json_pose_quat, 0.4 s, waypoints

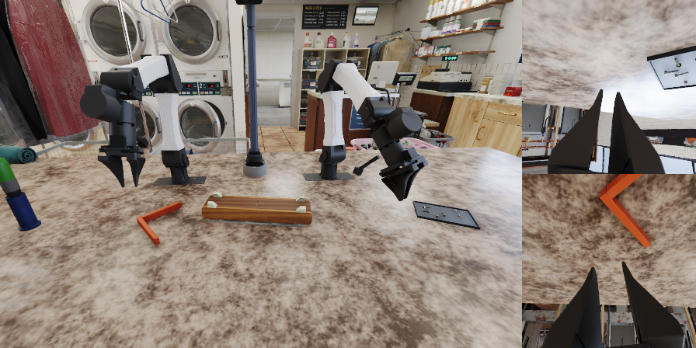R 354 -334 897, 38 -1 -93, -21 97 -9, 28. L 360 410 834, 54 36 -76, -44 89 11, 14. Camera 922 -11 1167, -91 4 -41, 5 100 -1
{"right": {"position": [0.354, -0.334, 0.897], "rotation": [0.192, -0.111, 0.975, -0.025], "gripper": 0.028}, "left": {"position": [0.360, 0.410, 0.834], "rotation": [0.321, -0.198, 0.917, 0.128], "gripper": 0.014}}

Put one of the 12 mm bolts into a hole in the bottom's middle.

{"left": {"position": [0.369, 0.520, 0.832], "rotation": [0.323, -0.391, 0.843, 0.177]}}
